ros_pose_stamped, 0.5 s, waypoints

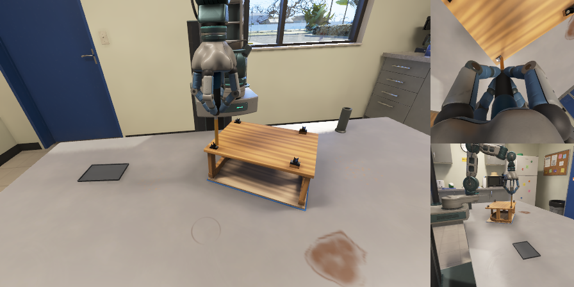R 521 -62 267, 3 -2 -100, 91 -42 3, 17, tips 0 -18 154, 17 0 155, 0 18 155, -17 0 155. Base. Camera 1024 -125 448, -86 10 -51, 14 99 -4
pose: {position: {x: 0.5208, y: -0.0621, z: 0.2667}, orientation: {x: 0.843, y: 0.537, z: 0.007, w: 0.014}}
gripper: {position: 0.0165}
thumb: {thumb_x: 0.0000, thumb_y: -0.0178, thumb_z: 0.1545}
index: {index_x: 0.0174, index_y: 0.0000, index_z: 0.1548}
middle: {middle_x: 0.0000, middle_y: 0.0178, middle_z: 0.1549}
ring: {ring_x: -0.0173, ring_y: 0.0000, ring_z: 0.1549}
base: {forward: 0.0000, left: 0.0000, turn_left: 0.000}

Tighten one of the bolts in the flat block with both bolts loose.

pose: {position: {x: 0.5189, y: -0.0642, z: 0.2626}, orientation: {x: 0.843, y: 0.537, z: 0.007, w: 0.014}}
gripper: {position: 0.0012}
thumb: {thumb_x: 0.0010, thumb_y: 0.0025, thumb_z: 0.1423}
index: {index_x: -0.0136, index_y: -0.0040, index_z: 0.1328}
middle: {middle_x: 0.0040, middle_y: -0.0144, middle_z: 0.1318}
ring: {ring_x: 0.0127, ring_y: -0.0040, ring_z: 0.1329}
base: {forward: 0.0001, left: -0.0001, turn_left: 0.000}
